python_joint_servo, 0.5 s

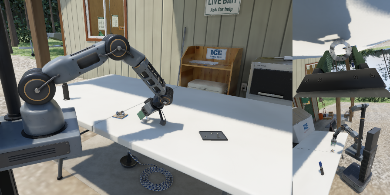R joints -3 60 80 44 70 37, 528 144 44, -34 63 -70, -88 -48 0, 56. Torso joints 480. Base. Camera 154 -773 475, 37 87 -32, 92 -39 0
arm.servo_j([-0.047, 1.044, 1.402, 0.760, 1.222, 0.654])
arm.gripper.move(0.056)
torso.move(0.480)
base.move(0.000, 0.000, 0.000)

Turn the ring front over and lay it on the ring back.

arm.servo_j([0.036, 1.295, 1.143, 0.964, 1.644, 0.587])
